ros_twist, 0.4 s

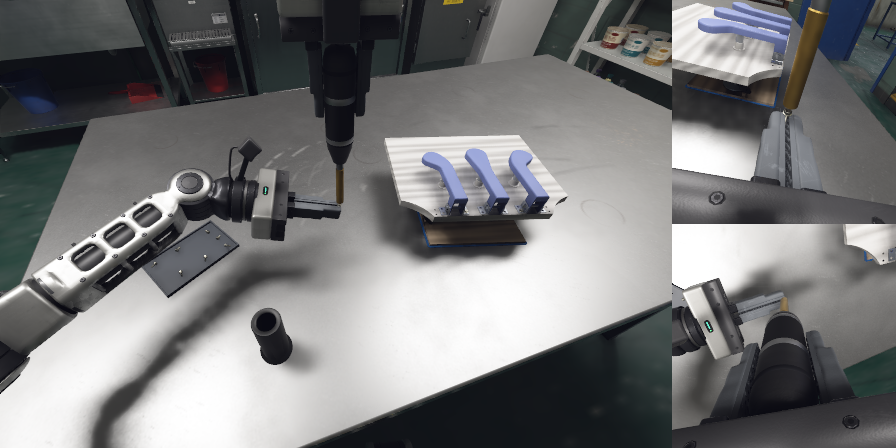R 461 -34 1052, 0 -1 -100, -4 -100 1, 37. L 460 -24 877, 0 -98 -21, -100 0 0, 2. Base. Head -4 48. Camera 119 -6 1222, 67 -5 -74, -7 -100 0

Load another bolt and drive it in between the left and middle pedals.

right_twist: {linear: {x: 0.001, y: 0.003, z: -0.025}, angular: {x: 0.00, y: 0.00, z: 0.00}}
right_gripper: {position: 0.027}
left_twist: {linear: {x: 0.000, y: 0.000, z: 0.000}, angular: {x: 0.00, y: 0.00, z: 0.00}}
left_gripper: {position: 0.000}
cmd_vel: {linear: {x: 0.000, y: 0.000}, angular: {z: 0.000}}
head: {pan: 0.00, tilt: 0.00}
